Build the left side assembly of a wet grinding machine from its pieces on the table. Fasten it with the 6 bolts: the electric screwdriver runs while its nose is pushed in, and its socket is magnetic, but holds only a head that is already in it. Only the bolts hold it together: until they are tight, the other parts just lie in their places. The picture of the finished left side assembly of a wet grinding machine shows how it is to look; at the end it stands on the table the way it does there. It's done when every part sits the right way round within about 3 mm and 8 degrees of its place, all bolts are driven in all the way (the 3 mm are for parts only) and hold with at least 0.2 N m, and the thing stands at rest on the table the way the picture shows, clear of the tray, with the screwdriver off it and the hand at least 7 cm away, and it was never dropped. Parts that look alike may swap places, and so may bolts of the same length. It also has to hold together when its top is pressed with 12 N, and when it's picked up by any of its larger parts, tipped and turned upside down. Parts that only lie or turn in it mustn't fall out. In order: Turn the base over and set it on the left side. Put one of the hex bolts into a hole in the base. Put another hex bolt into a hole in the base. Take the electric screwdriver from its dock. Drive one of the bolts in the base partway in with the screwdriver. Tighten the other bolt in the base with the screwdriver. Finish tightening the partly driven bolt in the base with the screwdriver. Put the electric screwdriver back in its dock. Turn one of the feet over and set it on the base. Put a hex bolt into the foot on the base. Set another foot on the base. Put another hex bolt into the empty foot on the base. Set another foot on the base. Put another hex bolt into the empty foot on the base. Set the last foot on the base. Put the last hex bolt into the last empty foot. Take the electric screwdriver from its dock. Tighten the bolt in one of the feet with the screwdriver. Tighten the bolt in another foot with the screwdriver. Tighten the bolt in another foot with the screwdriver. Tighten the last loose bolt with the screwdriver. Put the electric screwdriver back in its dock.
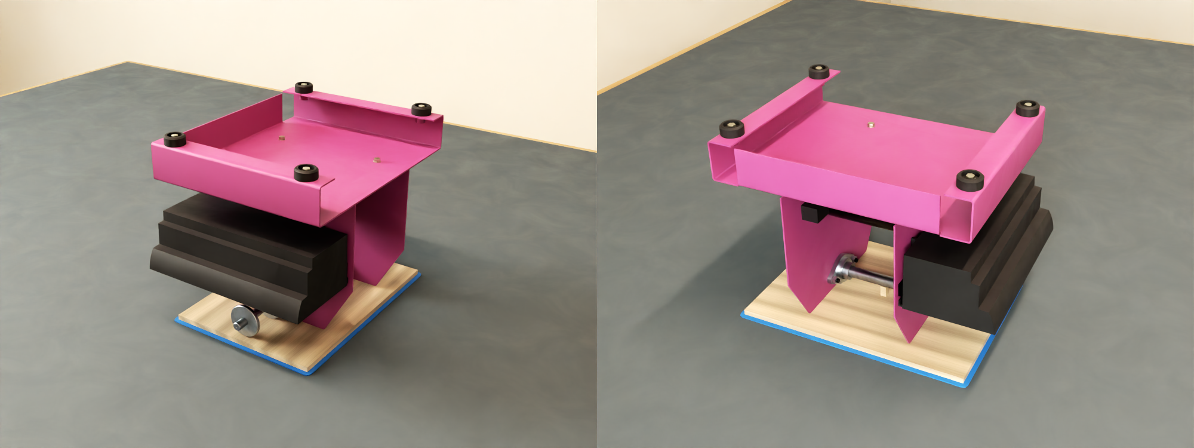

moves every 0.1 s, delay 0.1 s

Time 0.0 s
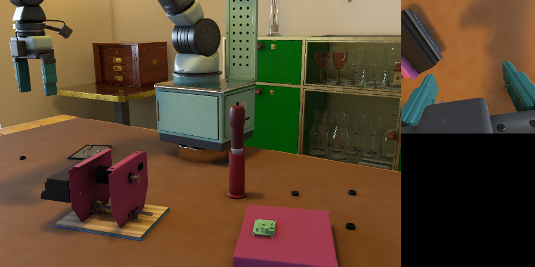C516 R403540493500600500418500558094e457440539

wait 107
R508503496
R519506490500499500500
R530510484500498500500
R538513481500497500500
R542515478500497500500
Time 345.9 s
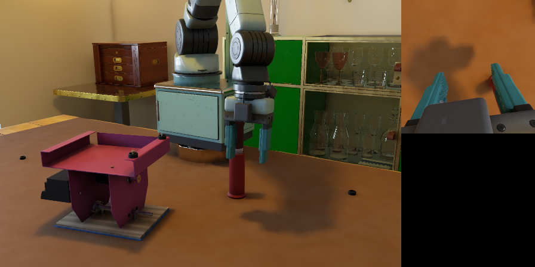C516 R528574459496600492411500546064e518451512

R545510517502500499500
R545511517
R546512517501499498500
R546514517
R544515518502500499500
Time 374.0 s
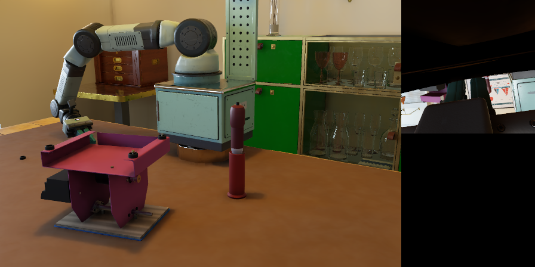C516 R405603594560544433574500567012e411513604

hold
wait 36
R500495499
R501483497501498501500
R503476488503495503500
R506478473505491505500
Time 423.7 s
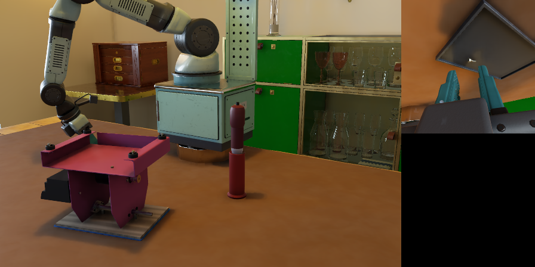C516 R413599574540585535435499576030e420473550

R500496502513476489500
R499496502514476490500
R498496501515476491500
R497496502516476492500
R496498502516477494500
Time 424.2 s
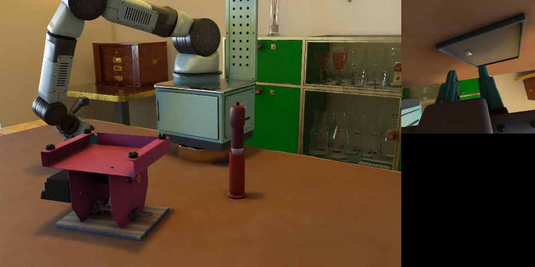C516 R413597574532566568410500543030e426484529

R496499501515478496500
R497502501512482498500
R499506500508489499500
R500507500504495500500
R500505500
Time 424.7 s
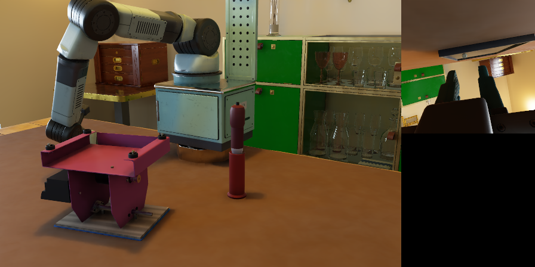C516 R411598575508544589400500509030e436496513

hold
R500501499
hold
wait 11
R500500500500500500482
hold
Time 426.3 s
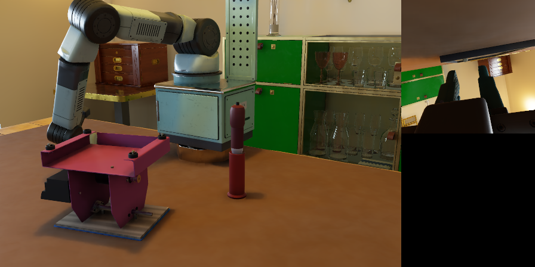C516 R411599575507544589400499508030e436498512

R500500501
R500501501500499499500
hold
R500501500
R500502500
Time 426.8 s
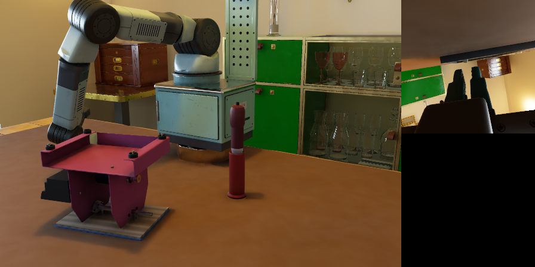C516 R411599575507544590400500507012e436498512

R500503500
R500504501
R500505501
R500505500
R500504500
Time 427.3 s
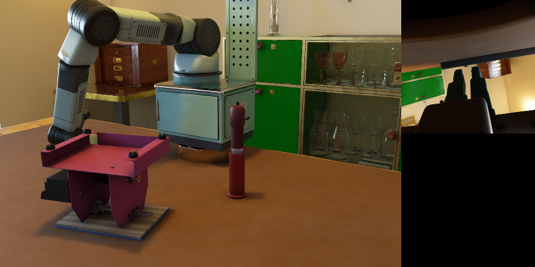C516 R411601575507544590400500507012e436500512

R500503500
R500503499
R500503499
R500503500
R500500500
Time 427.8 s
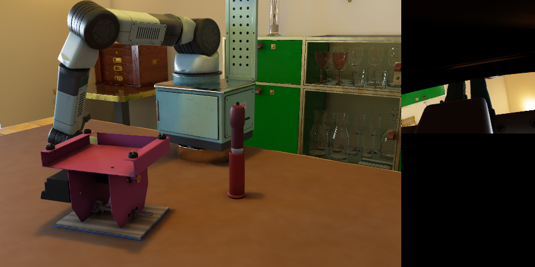C516 R411603575507544590400500507012e436501512

hold
hold
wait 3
R500500500500500500488
hold
hold
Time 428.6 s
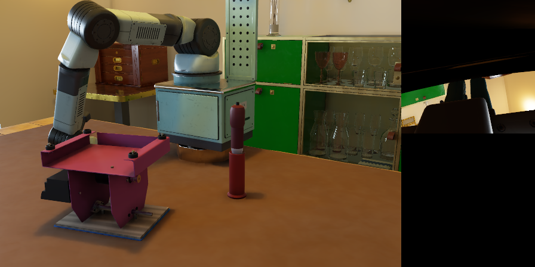C516 R411603575507544590400500507012e436501512

hold
hold
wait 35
R500494499
R499484497498500501500
R498478488495501501500
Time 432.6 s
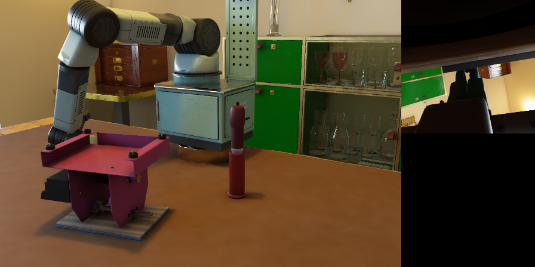C516 R411601575507544589400500507006e436500512

R497478474491502501500
R497478463488502501500
R497477459486502501500
R499477458485502501500
R503477457483503502500
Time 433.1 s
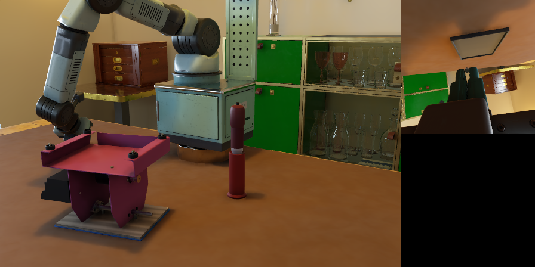C516 R410588557508562578401500510006e439480515

R509478458483503502500
R513478457482503502500
R515480457482503503500
R516481456482504503500
R516481457482503503500
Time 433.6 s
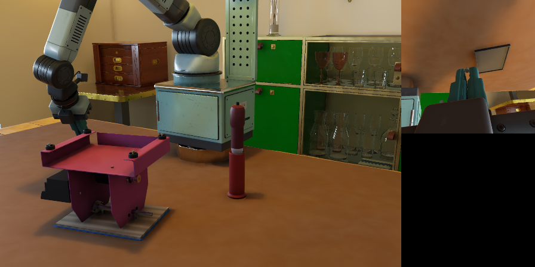C516 R416576534508585553401499516006e447458524

R516480459482503503500
R517480458482503503500
R518481456482503503500
R516481456482503503500
R514477456483503504500
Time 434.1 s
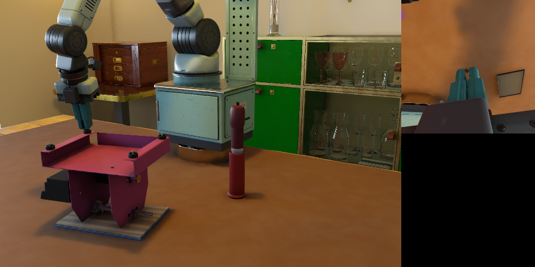C516 R426565510504598521402500521006e457444532

R512475456484503504500
R512473455484502504500
R509477459486502503500
R507483464488502503500
R505492472491501503500
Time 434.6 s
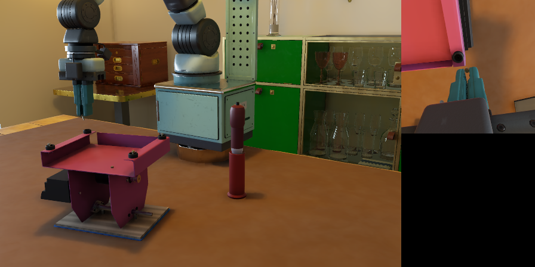C516 R432553489498600495403500526006e465436538

R502505487495501501500
R501511496
R500508500499500500500
R500503500
R500501500
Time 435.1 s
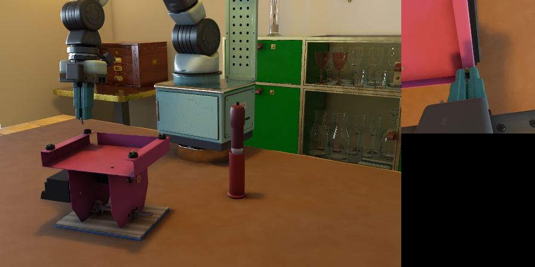C516 R433554481496599485404500527006e465437537

hold
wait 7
R500501501
R501502502
R501503504
R501503504
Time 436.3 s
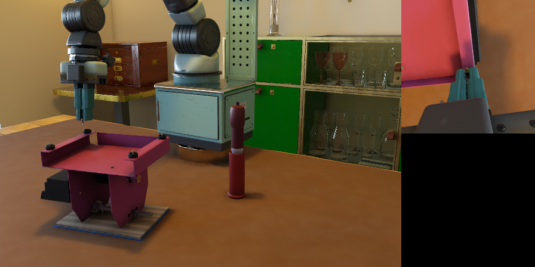C516 R433555482496599485404500527006e465437537

R501504504
R501504504
R501504504
R501503504
R501503504
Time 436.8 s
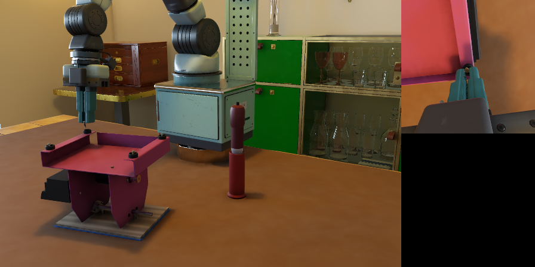C516 R434557484496599485404500527006e464437537

R501504504
R501504503
R500503502
R500503501
R500503500
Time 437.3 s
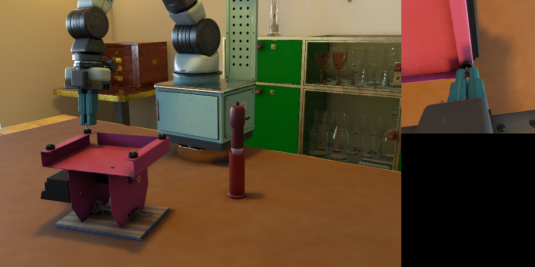C516 R434559486496599485404500527006e464437537

R500502500
R500502500
R500503500
R501503500
R501502500
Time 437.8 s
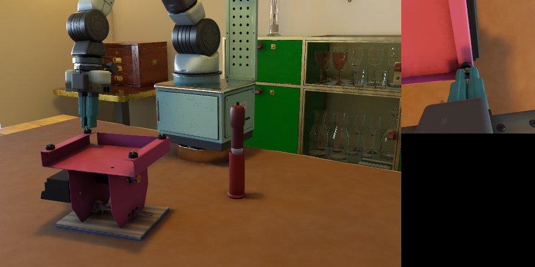C516 R434560486496599485404500527006e463438536

R500501500
hold
hold
hold
R500500500500500500520
hold
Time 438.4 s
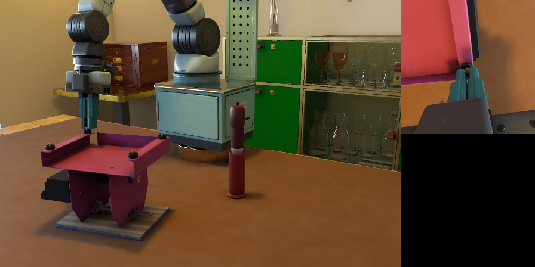C516 R434561486496599485404500527006e463438536

hold
hold
hold
hold
hold
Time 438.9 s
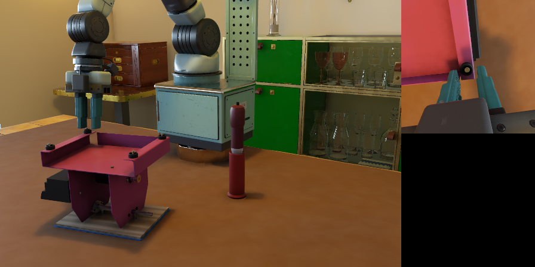C516 R434561486496599485404500527026e463438536

hold
hold
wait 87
R501496500
R504485500
R513479499501499500500
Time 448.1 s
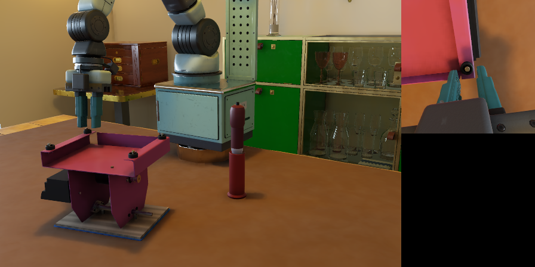C516 R435559486496599485404500527026e463438536

R530485496501498500500
R544491494502497499540
R550494493502497499540
R550495493503497500540
R552494490503497500540
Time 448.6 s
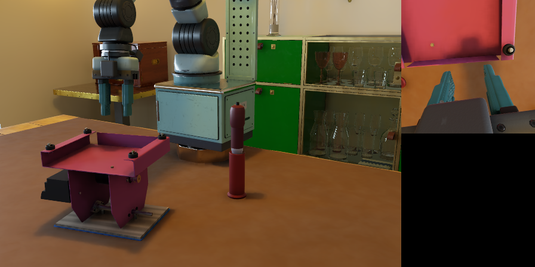C516 R455553483497599488403500523051e475432539

R551492488503497499535
R550491486502497499500
R549490488502497499500
R550490494503497499500
R551489501503496499500
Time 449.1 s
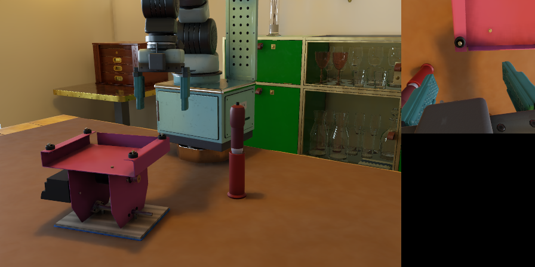C516 R482548477498600493402499517094e489430537

R551489506503496499500
R552488510503497499500
R551489513502497499500
R548491515502497499500
R544492515502498500500
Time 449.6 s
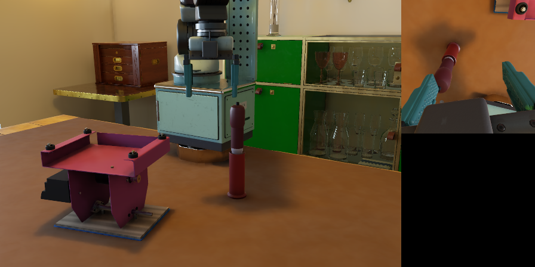C516 R511542483500600497401500511094e499427542

R533497512502498500500
R521505507
R509510503
R503507501
R501503501
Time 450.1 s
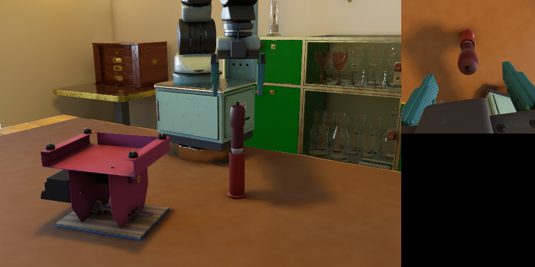C516 R523543487499600500400499509094e504427543

hold
hold
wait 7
R500504500500500500469
R499514500
R499523500
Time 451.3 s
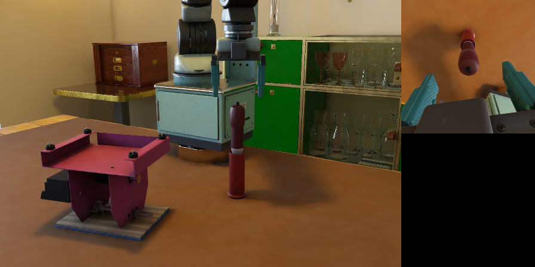C516 R523543487500600499400500509094e504427542

R500527500
R500527500
R500529501
R500527501
R499522499
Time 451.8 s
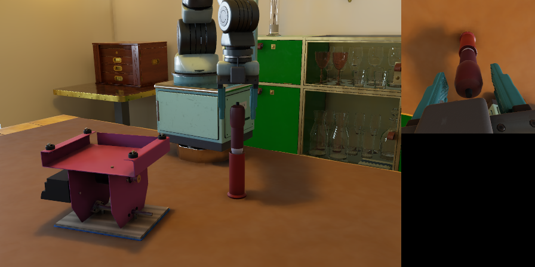C516 R523558487500600500400500509063e506433531

R499516499
R499509500
hold
hold
R500500500
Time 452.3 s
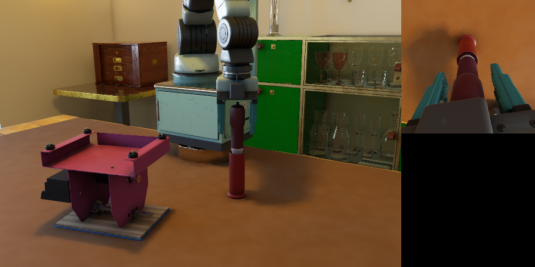C516 R523566487500600500400500509063e508437526

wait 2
R500500500500500500460
R500500500500500500460
R500500500500500500460
R500500500500500500460
R500500500500500500460
R500500500500500500490
R500500500500500500490
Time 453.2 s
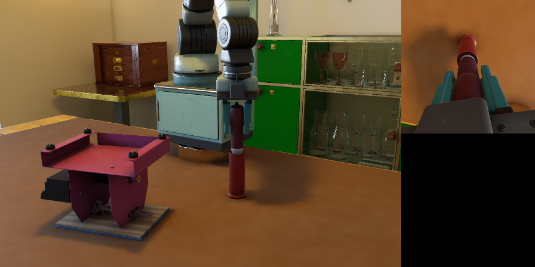C516 R523566487500600500400500509037e508437526

R500500500500500500490
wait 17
R500492499
R501479499
R501468500
R501463501
R500461500
R499461500
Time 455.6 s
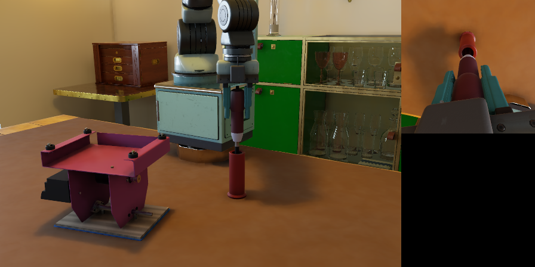C516 R523554487500600499400500509037e506431535

R499462500
R500462500
R499463499
R495462497
R486466493
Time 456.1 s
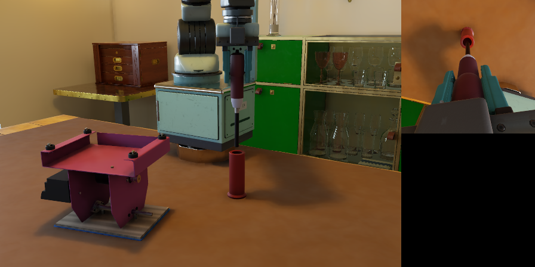C516 R523535488500600500400500509037e503425549

R474475487
R463484484
R455491484
R450494486500500500500
R451495490
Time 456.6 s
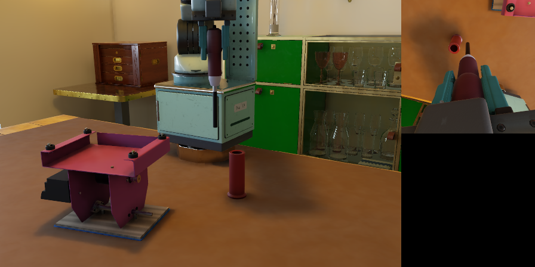C516 R507521481500600500400500509037e499423552

R450495494
R451494497
R452495502
R452495508
R453495512
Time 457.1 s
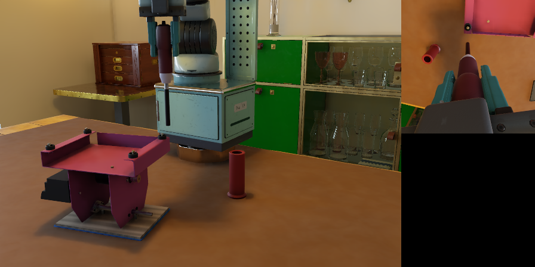C516 R479519478500600500400500509037e492424550

R453494512
R453494510
R451494507
R454495503
R456495500
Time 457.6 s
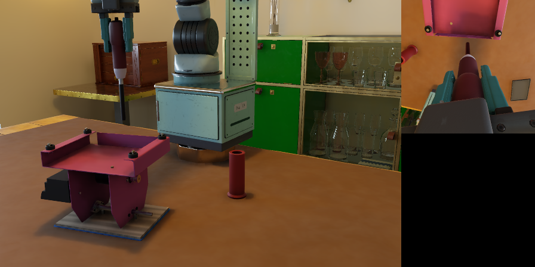C516 R453516483500600500400500508037e486425551

R467498499
R481503499
R491505499
R496502499
hold
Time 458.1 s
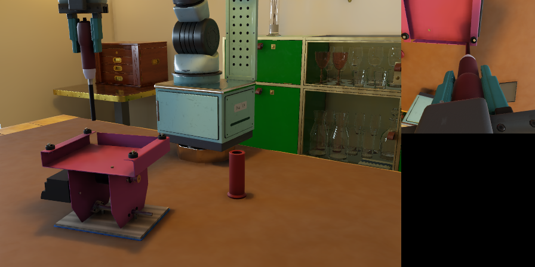C516 R438516483500600500400500509037e480428546

R500499500
hold
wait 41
R499500500
R498501500
R497501500
